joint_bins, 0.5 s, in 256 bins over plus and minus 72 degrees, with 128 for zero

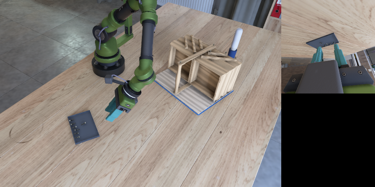R joints -7 42 -50 103 -24 64 -93, 276 -304 857, -43 -41 -80, 69 -72 0, 34. Camera 708 -728 1533, -41 59 -69, 82 57 1

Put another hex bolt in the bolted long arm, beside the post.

116 136 112 166 115 65 154 93
